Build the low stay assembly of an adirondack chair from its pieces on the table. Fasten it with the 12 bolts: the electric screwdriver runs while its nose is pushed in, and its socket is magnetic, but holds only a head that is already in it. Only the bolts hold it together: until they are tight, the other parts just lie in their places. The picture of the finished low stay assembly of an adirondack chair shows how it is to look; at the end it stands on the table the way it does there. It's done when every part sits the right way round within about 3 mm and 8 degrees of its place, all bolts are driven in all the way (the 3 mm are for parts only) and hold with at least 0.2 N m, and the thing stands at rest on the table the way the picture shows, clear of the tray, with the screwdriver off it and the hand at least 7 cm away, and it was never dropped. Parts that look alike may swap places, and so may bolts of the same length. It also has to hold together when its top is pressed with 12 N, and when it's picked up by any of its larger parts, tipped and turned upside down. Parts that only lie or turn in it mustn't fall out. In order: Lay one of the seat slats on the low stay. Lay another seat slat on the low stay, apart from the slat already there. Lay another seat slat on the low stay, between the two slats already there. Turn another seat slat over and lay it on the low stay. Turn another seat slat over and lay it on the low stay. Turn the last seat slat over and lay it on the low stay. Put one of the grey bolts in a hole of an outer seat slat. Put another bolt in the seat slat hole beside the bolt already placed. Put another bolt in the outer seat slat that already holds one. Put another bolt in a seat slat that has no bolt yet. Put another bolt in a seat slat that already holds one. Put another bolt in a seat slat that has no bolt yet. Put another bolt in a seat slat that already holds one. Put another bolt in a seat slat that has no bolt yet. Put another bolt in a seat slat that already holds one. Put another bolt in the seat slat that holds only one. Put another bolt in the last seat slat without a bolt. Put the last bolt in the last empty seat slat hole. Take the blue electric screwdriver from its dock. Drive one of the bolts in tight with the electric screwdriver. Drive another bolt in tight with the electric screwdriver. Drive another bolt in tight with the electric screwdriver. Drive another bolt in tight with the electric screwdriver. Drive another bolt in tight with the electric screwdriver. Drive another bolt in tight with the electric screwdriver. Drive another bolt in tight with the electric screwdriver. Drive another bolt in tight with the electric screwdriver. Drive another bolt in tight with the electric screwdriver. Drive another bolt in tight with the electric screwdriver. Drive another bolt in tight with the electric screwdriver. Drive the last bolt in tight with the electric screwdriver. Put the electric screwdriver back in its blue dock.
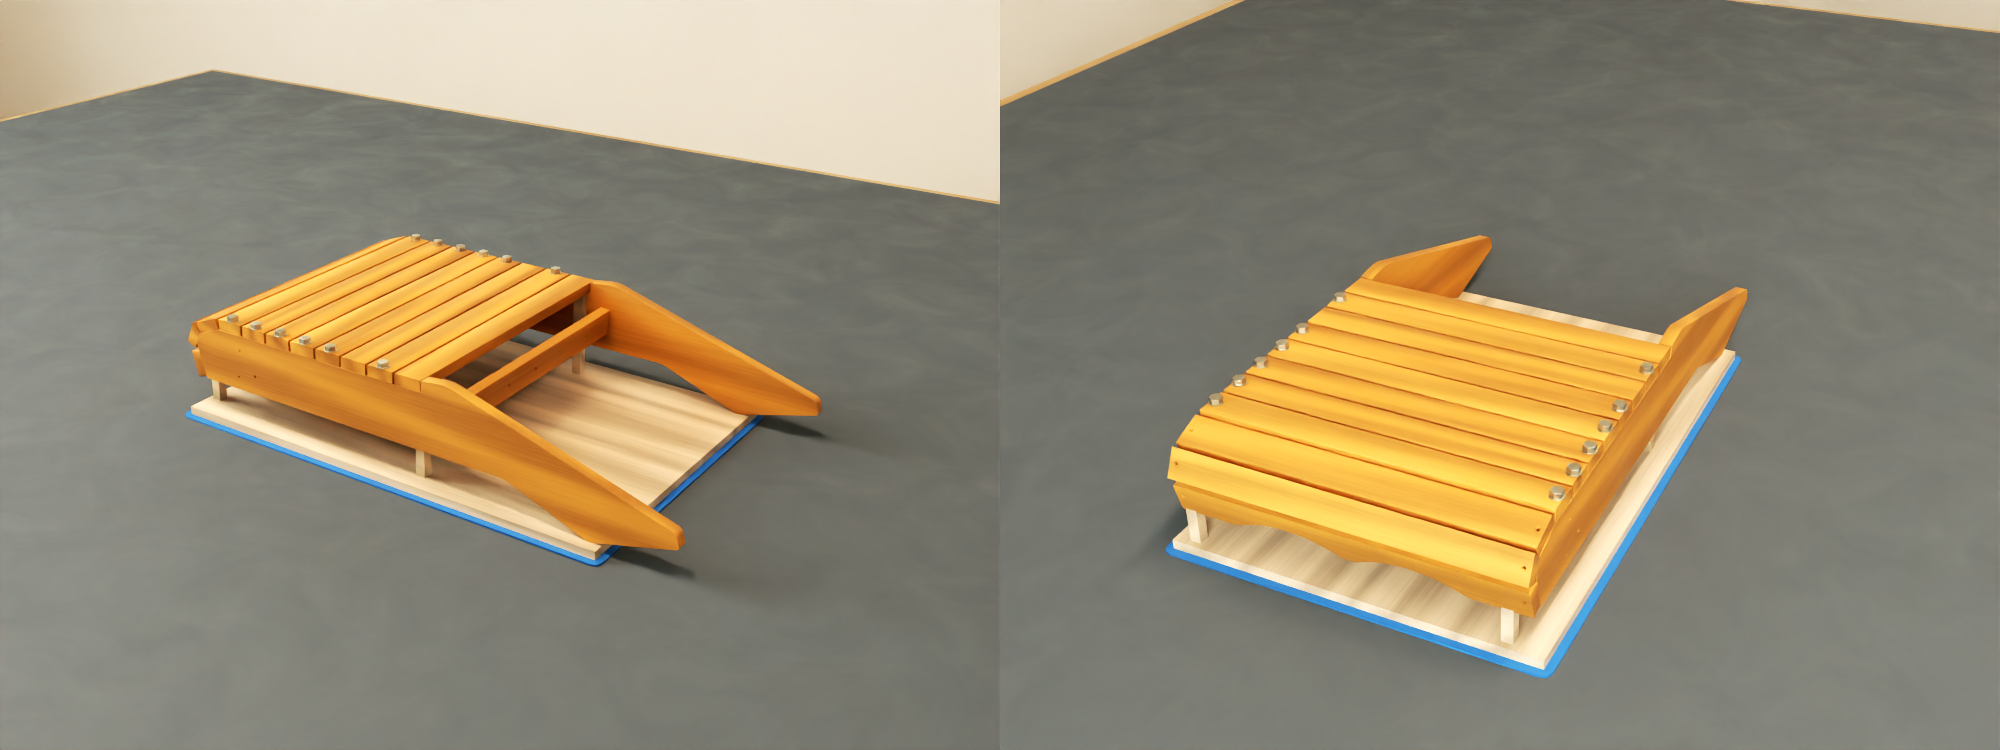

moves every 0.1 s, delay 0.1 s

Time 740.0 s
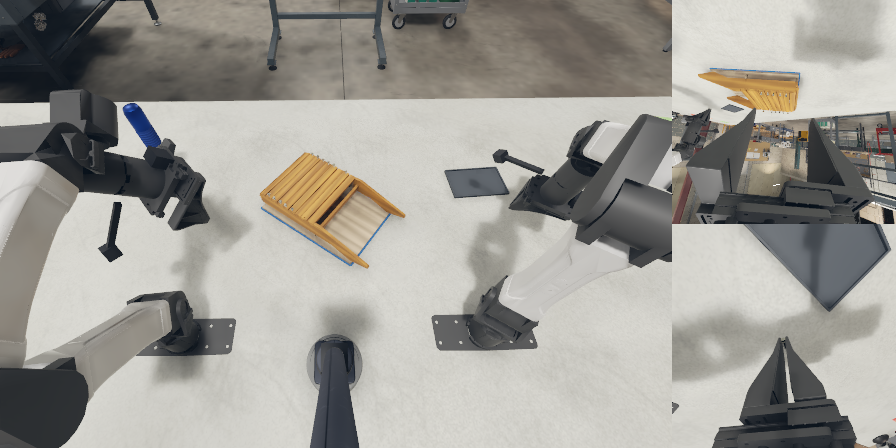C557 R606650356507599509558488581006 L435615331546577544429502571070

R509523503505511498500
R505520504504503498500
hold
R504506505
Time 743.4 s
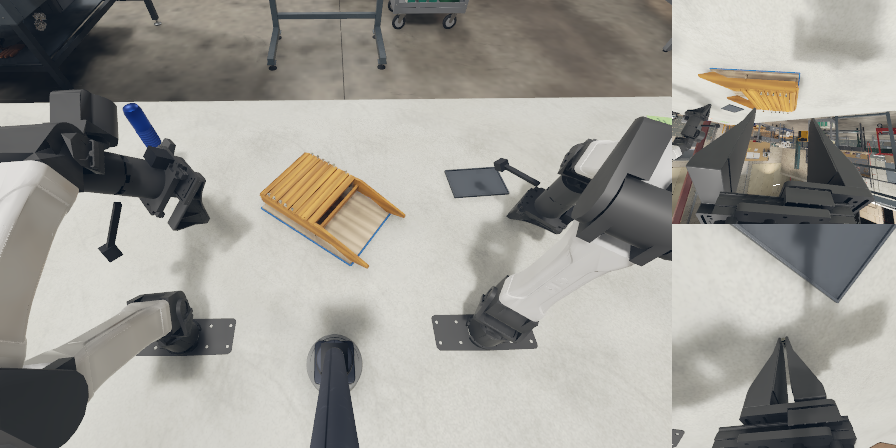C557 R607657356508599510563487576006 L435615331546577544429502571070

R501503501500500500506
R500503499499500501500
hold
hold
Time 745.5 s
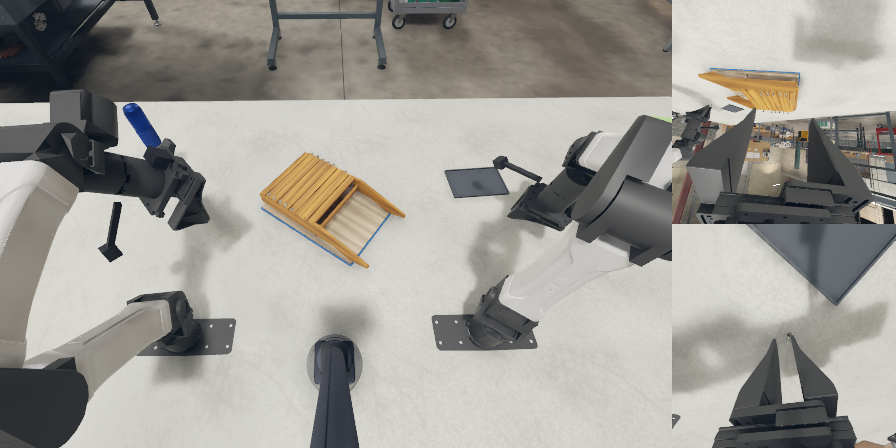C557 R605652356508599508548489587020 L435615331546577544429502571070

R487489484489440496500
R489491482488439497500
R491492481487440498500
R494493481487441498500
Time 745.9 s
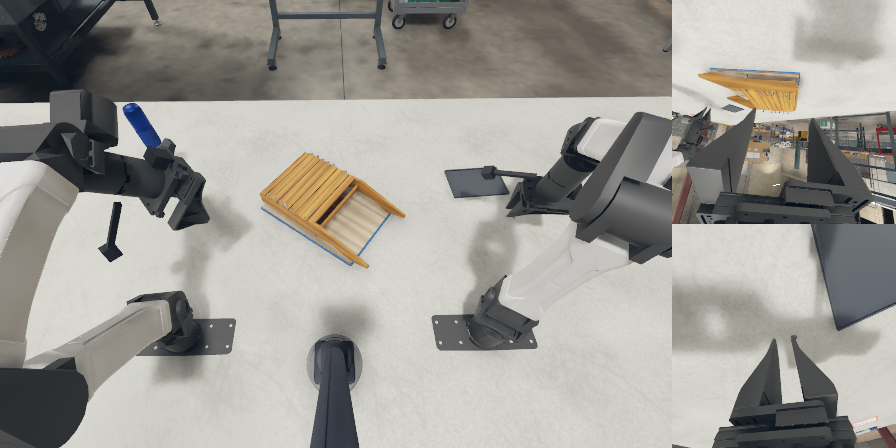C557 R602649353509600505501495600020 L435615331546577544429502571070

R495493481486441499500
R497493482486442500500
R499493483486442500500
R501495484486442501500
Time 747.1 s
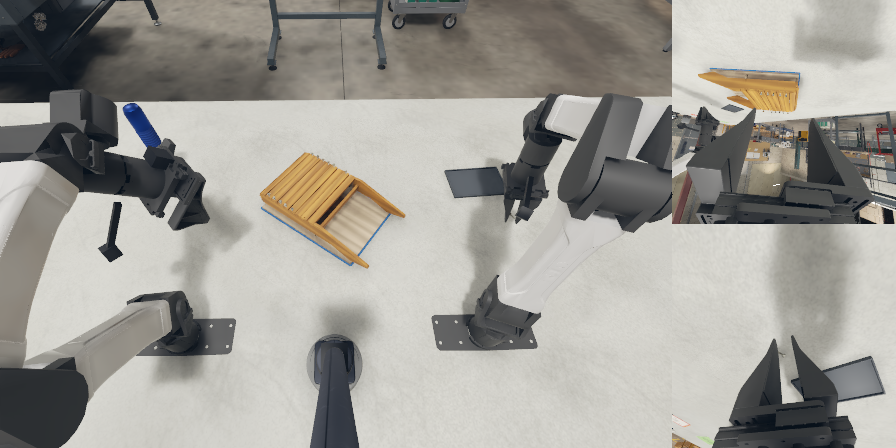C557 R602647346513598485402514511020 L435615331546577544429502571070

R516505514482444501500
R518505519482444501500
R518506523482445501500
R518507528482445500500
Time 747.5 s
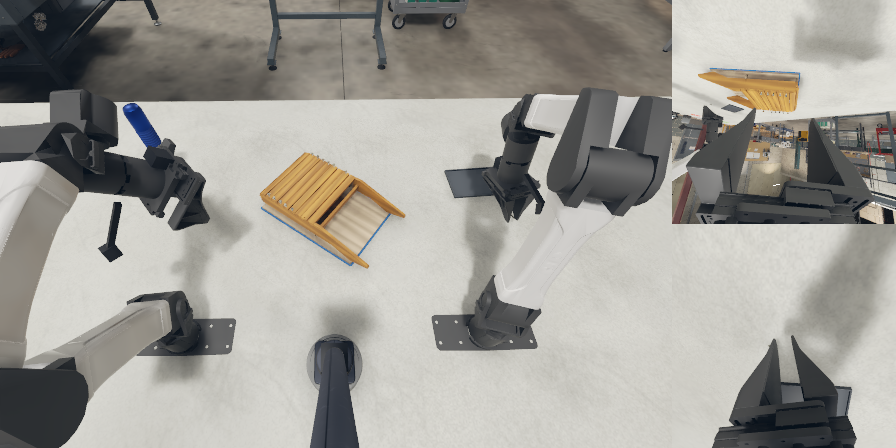C557 R604649349519596479406512469020 L435615331546577544429502571070

R516508528483449500500
R513508525484456500500
R510508520487466499500
R507506516491476499500
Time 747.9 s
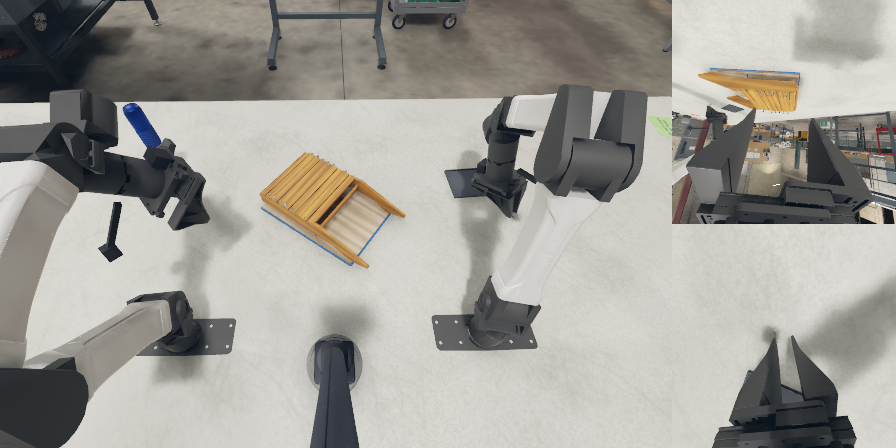C557 R607652355528593474429502430020 L435615331546577544429502571070

hold
R504503511497490498500
R502502509499494499500
R501501505500498499500
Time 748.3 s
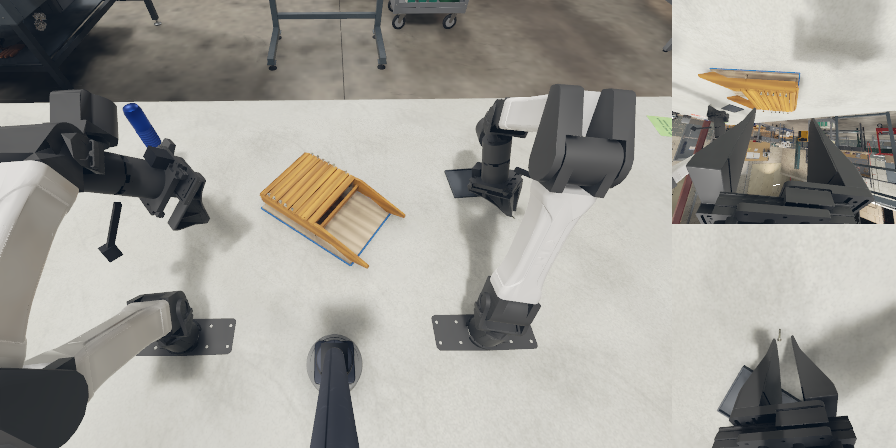C557 R608652357531591473437499423020 L435615331546577544429502571070

R500501503500500500500
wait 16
R501502503501501500500
R504503504502505499500
R508505506503509498500
R510506507503511498500
R510507507503511498500
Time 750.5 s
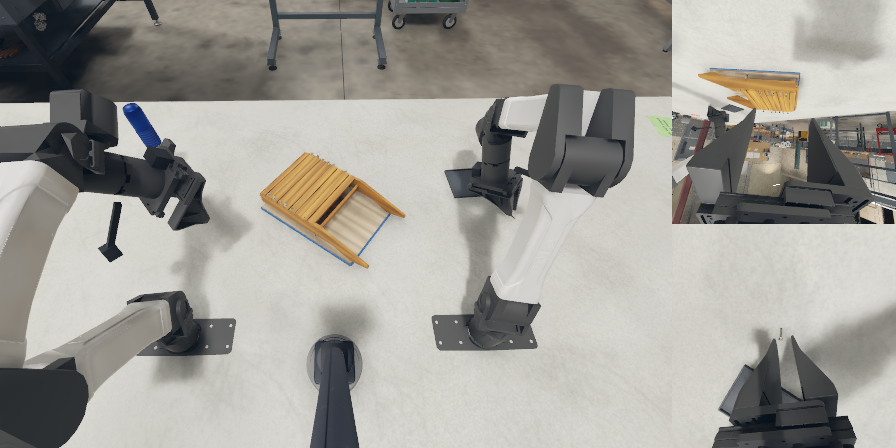C557 R608652357530592473435500424020 L435615331546577544429502571070

R507505503501507499500
R502503500500502499500
R499501500500500500500
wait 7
R497500497499502501500
R495499495499504502500
R497499497500503501500
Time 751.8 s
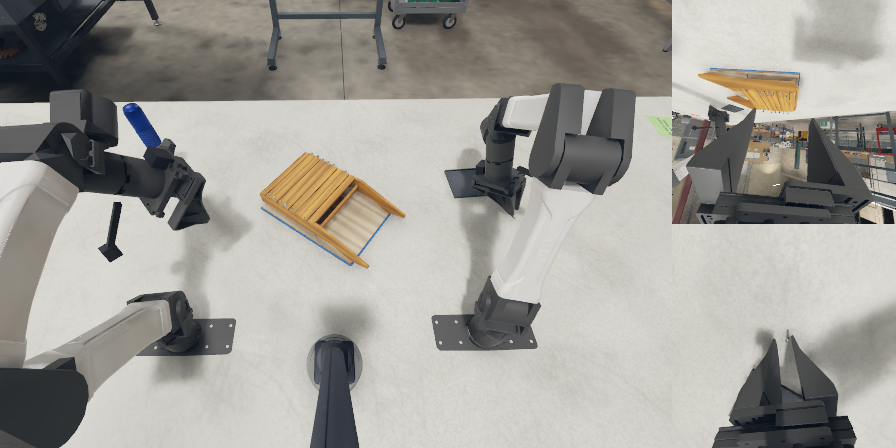C557 R610653358530592473431501428020 L435615331546577544429502571070

R500499500500501500500
R501499502
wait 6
R501501502
R500507500498500500500
R500514497495500501500
R499517496494500501500
R499517496
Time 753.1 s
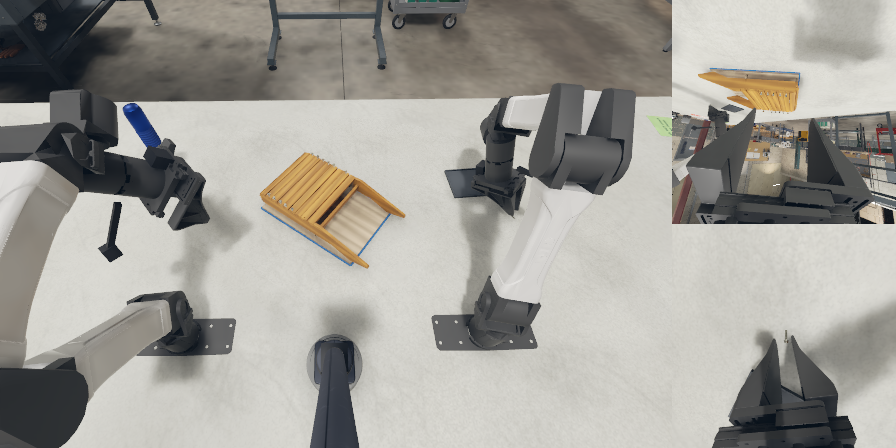C557 R610653357529591472430500428020 L435615331546577544429502571070

R499511498
R499504501500500500500
R499503501
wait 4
R499503500500501500480
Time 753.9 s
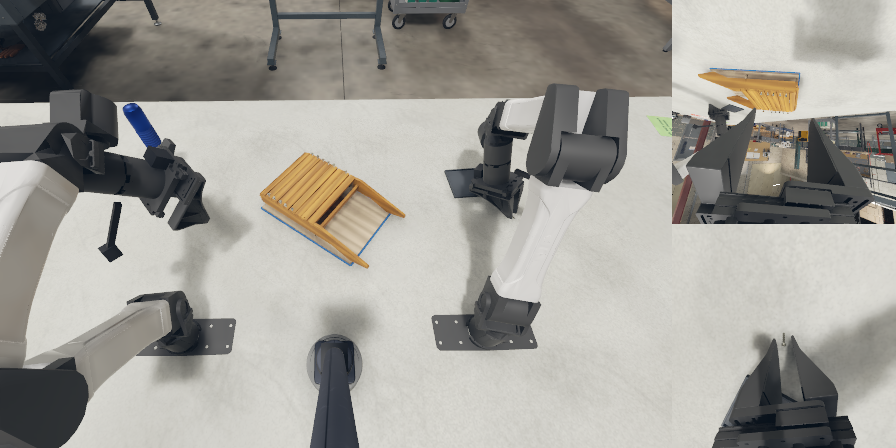C557 R610655357529591469430498428020 L435615331546577544429502571070

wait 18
R499502501
R495487502501500501500
R488466503503500502500
R471462508508501504500
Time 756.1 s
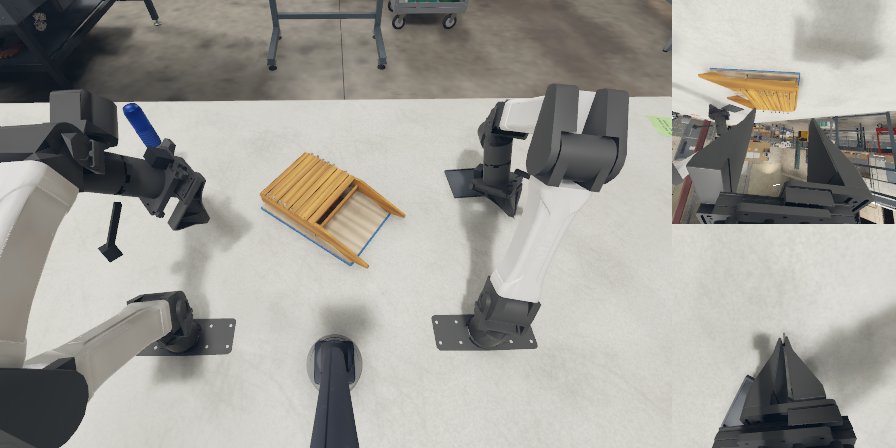C557 R610655356529591469430498428005 L435615331546577544429502571070

R451468517515502506500
R432480524521502508500
R419495527523502511500
R413504523523503514500
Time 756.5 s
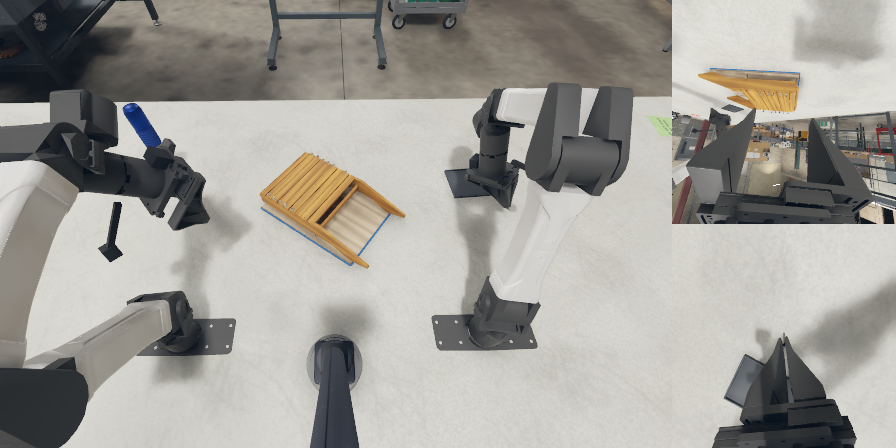C557 R599647360527594479432503427005 L435615331546577544429502571070

R411506517521503516500
R410502509519503518500
R409495505519501519500
R410490501518500521500
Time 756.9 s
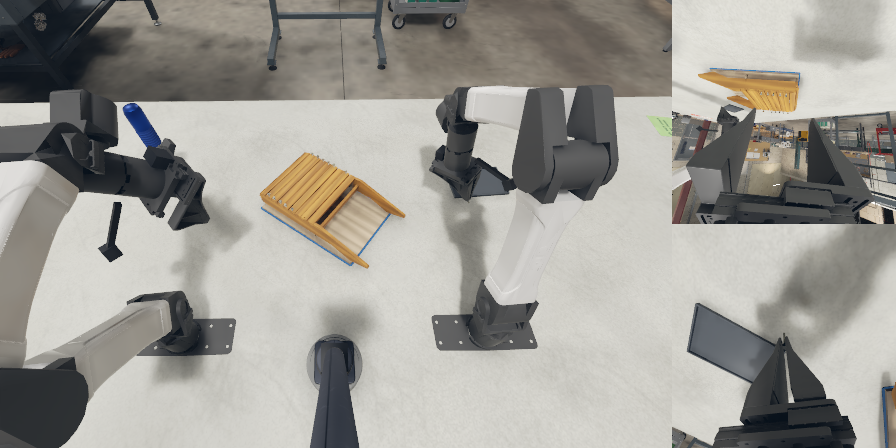C557 R578650364517598493433506426005 L435615331546577544429502571070

R411486497516499521500
R414483493515498522500
R415482491515497522500
R416481487515496522500
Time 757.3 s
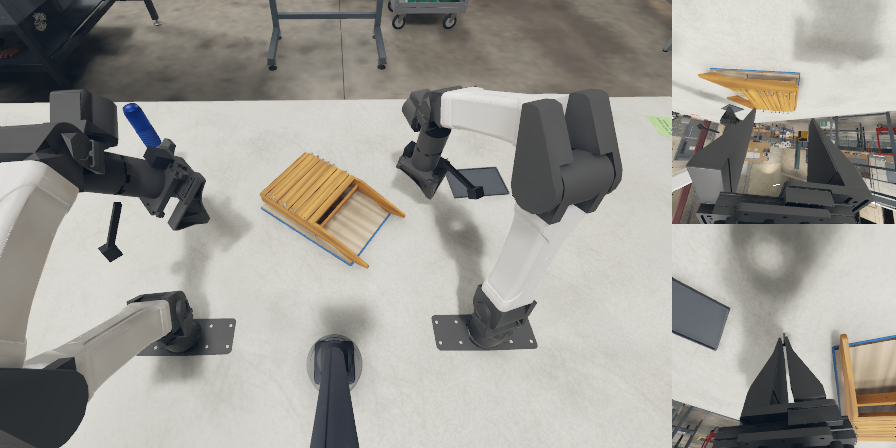C557 R555647364501600507436506424005 L435615331546577544429502571070

R417478485516495522500
R417476487518495521500
R417474490520495521500
R417474493522496521500
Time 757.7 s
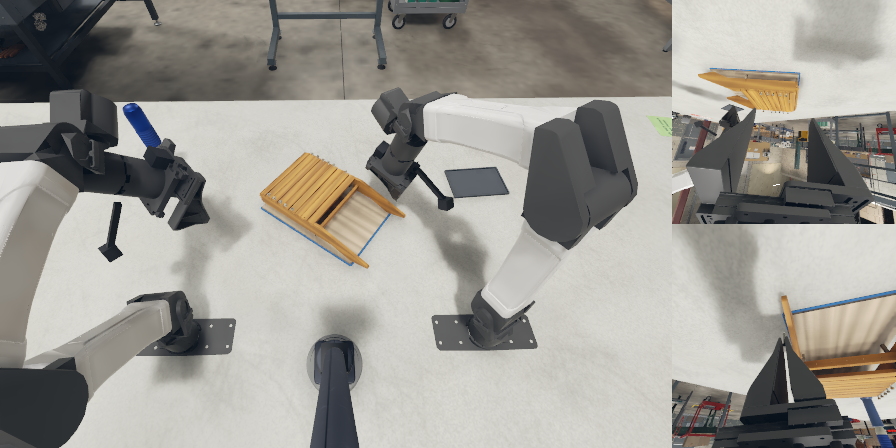C557 R530641359481596521442506419005 L435615331546577544429502571070

R418474494523497522500
R420473493523498523500
R421471490522499524500
R423468487521499526500
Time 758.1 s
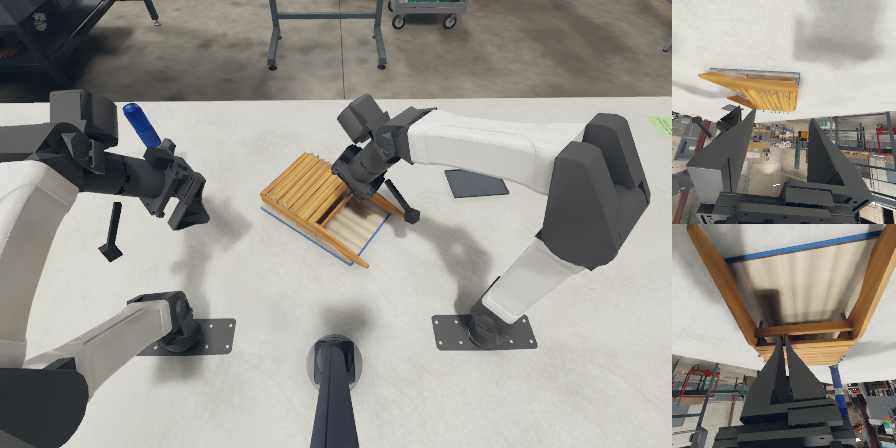C557 R508636354462586534447511416005 L435615331546577544429502571070

R426466484520500527500
R434480484517501526500
R443500486513501523500
R461516491509501517500
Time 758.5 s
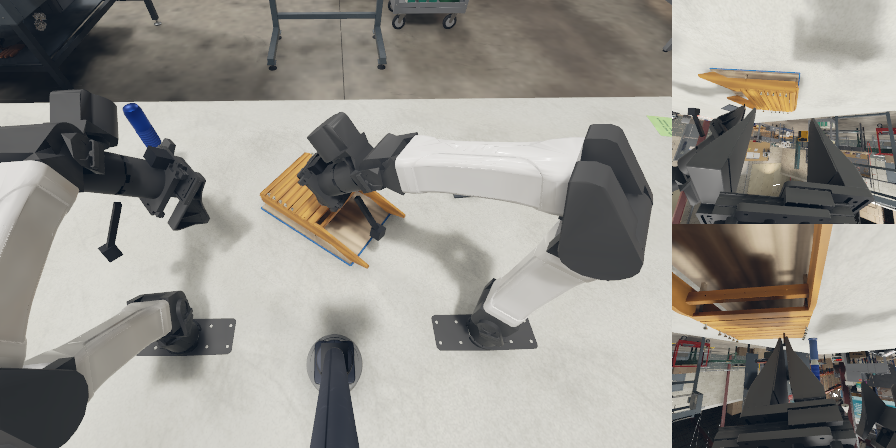C557 R488631348445571544449513415005 L435615331546577544429502571070

R479526495504500509500
R491525500502500504500
R497521502500501501500
R499511503
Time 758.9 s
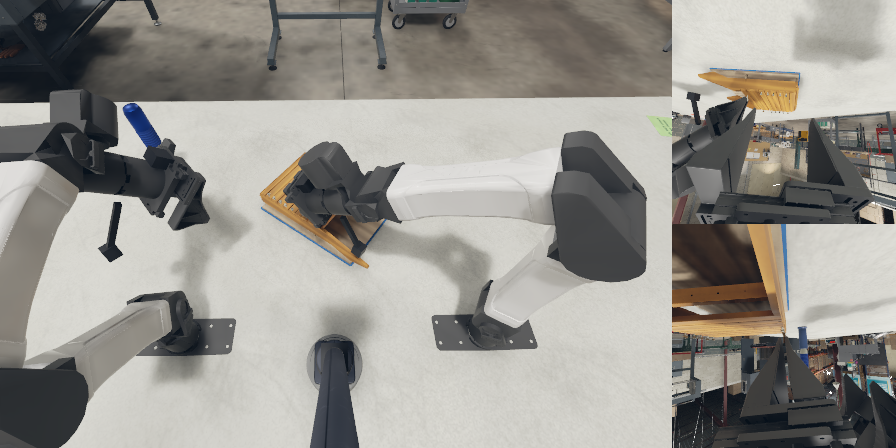C557 R482637345438564546449512415005 L435615331546577544429502571070

R499501503501501501500
R499497503
hold
R499498502
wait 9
R501499504502502500500
R502500506503503499500
R502499506503504499500
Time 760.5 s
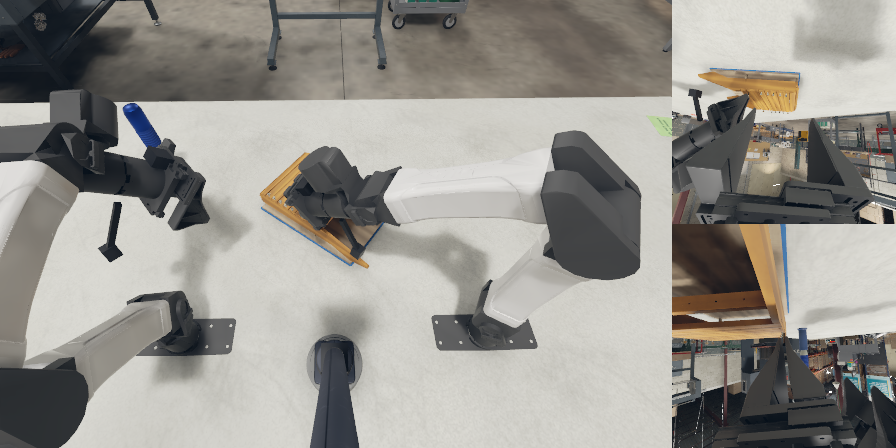C557 R482637345438564546449512415005 L435615331546577544429502571070

hold
R500499503502502500500
R499499501501501500500
R498499500500500501500
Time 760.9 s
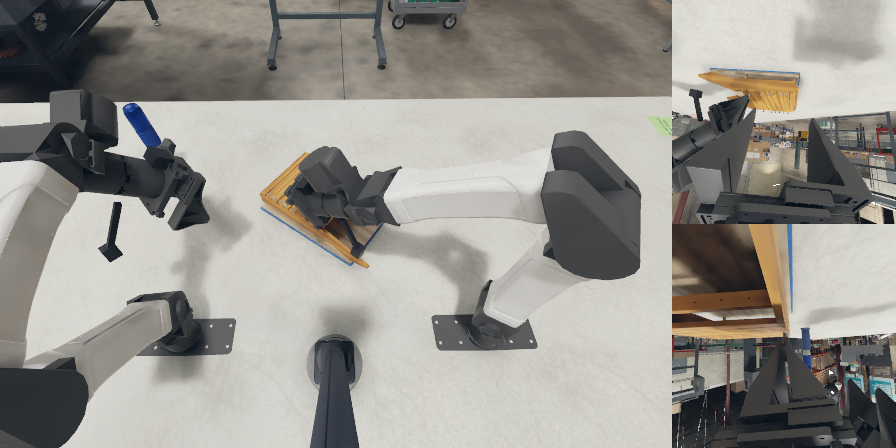C557 R482637346439563548448514416005 L435615331546577544429502571070

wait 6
R497499500499501501500
R496499499497503503500
R496499499498503502500
R497499500499501501500
hold
hold
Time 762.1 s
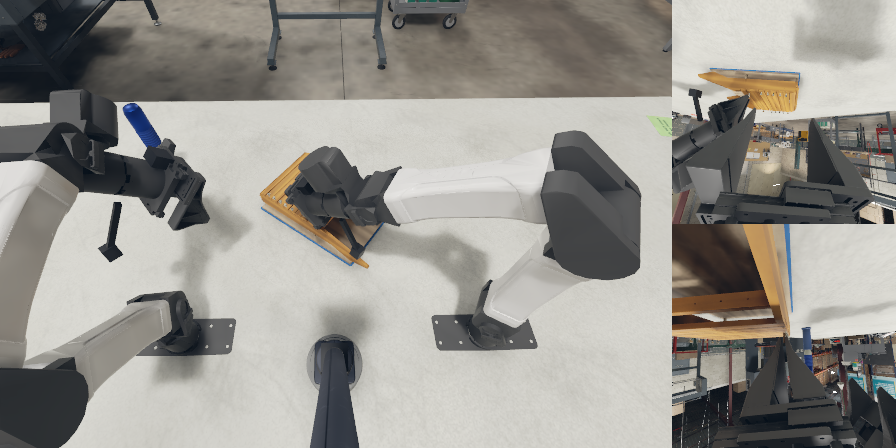C557 R482637346439563548447512416005 L435615331546577544429502571070

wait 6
R498505500499500499500
R498512500498500497500
R498515500
hold
R498508500
R497498500500500501500
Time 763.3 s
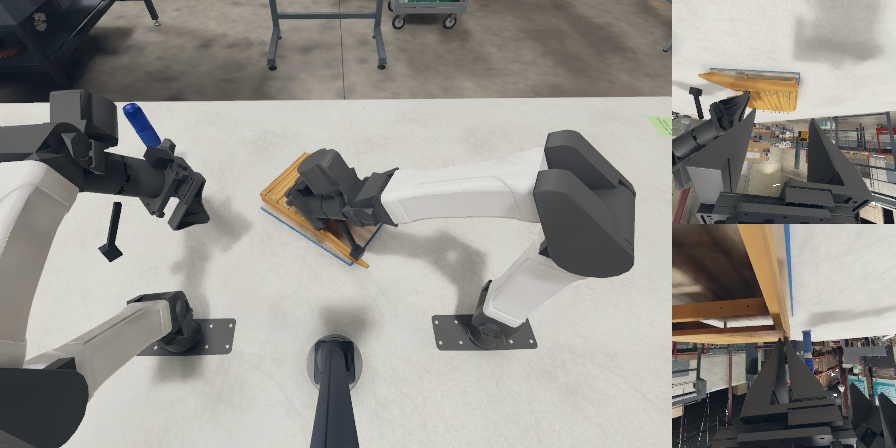C557 R482640346441565547447513416005 L435615331546577544429502571070

R498497500
hold
hold
hold
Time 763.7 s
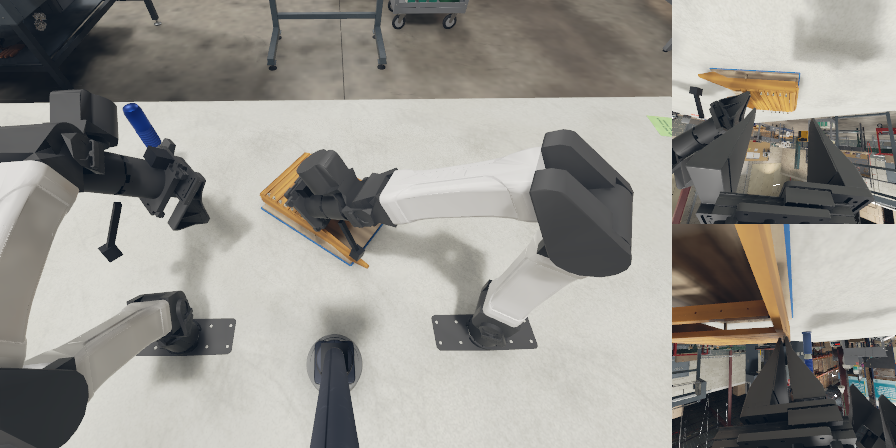C557 R482640346441565547447512416005 L435615331546577544429502571070

hold
hold
R498497500500500501514
R498497500500500501504
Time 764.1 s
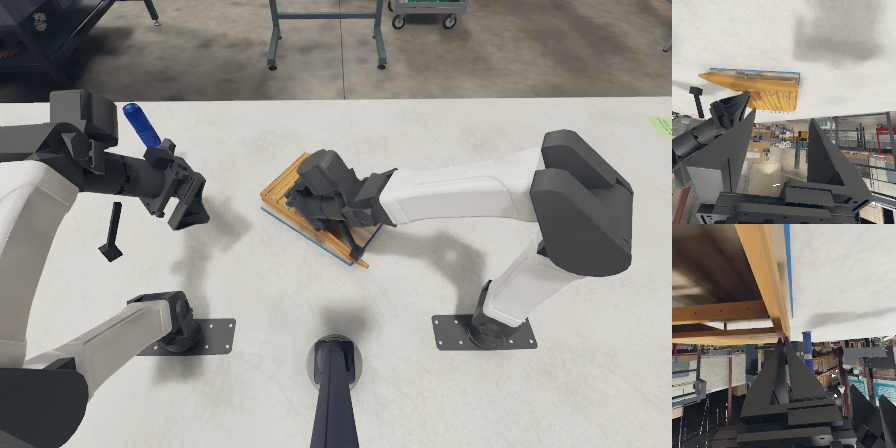C557 R482640346441565547447512416005 L435615331546577544429502571070

hold
hold
hold
hold
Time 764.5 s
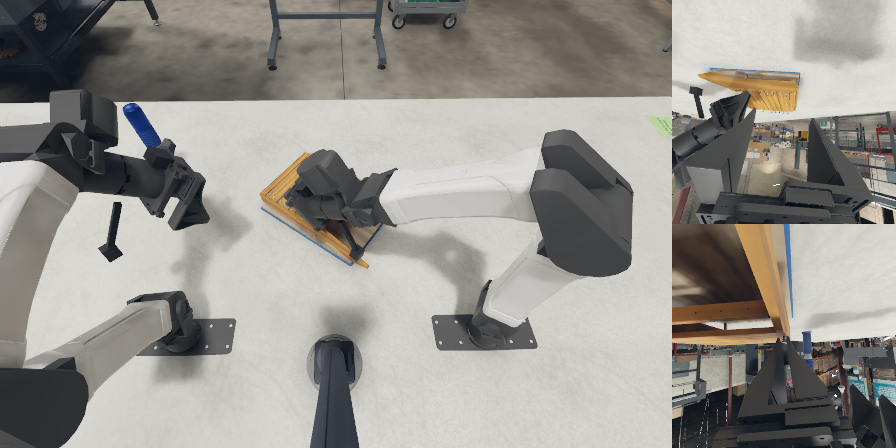C557 R482640346441565547447512416008 L435615331546577544429502571070

hold
hold
hold
hold
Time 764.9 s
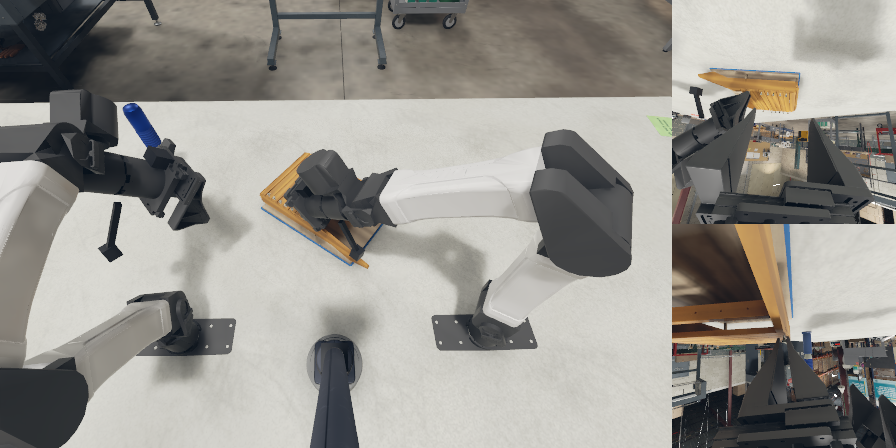C557 R482640346441565547447512416008 L435615331546577544429502571070

hold
hold
hold
hold
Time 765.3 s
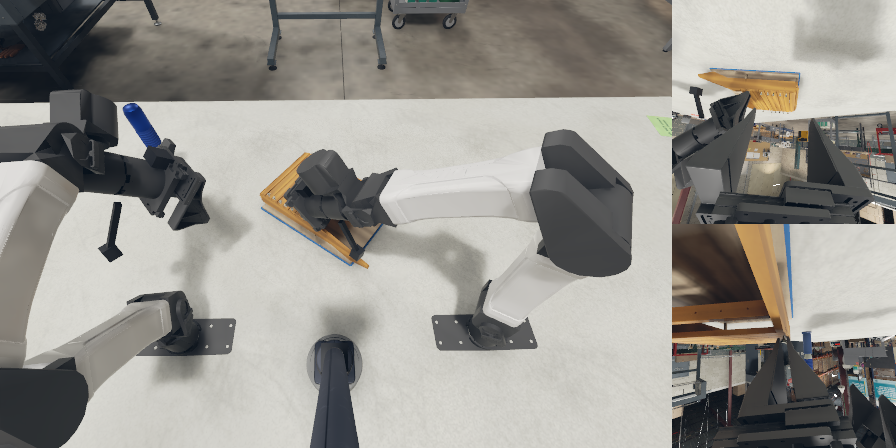C557 R482640346441565547447512416008 L435615331546577544429502571070

hold
hold
hold
hold
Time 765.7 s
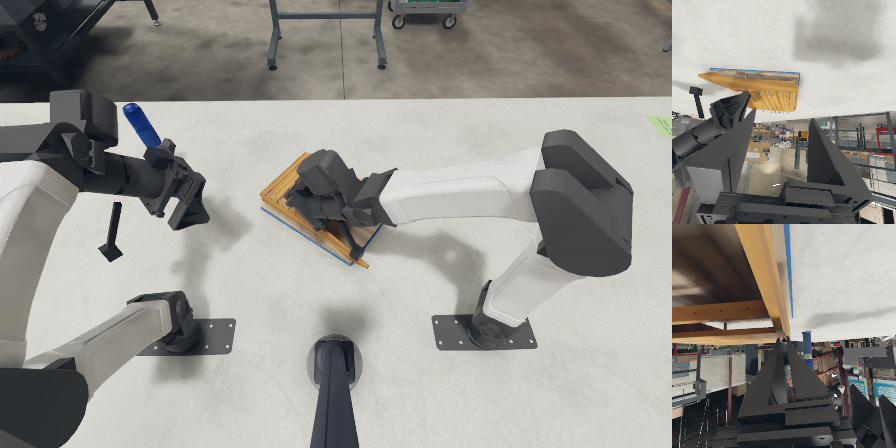C557 R482640346441565547447512416008 L435615331546577544429502571070

hold
hold
hold
hold
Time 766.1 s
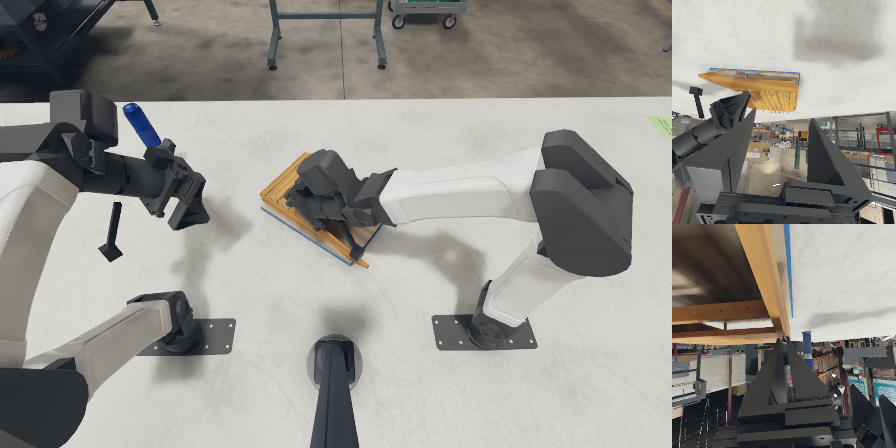C557 R482640346441565547447512416008 L435615331546577544429502571070

hold
hold
hold
hold
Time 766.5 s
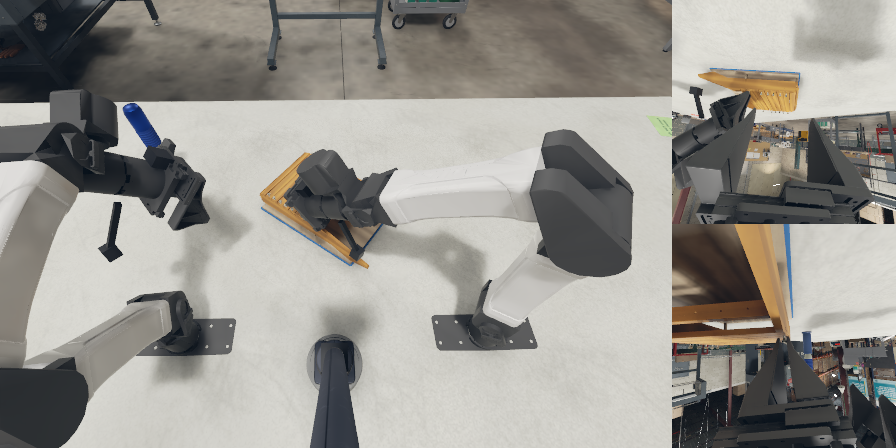C557 R482640346441565547447512416008 L435615331546577544429502571070

hold
hold
hold
hold
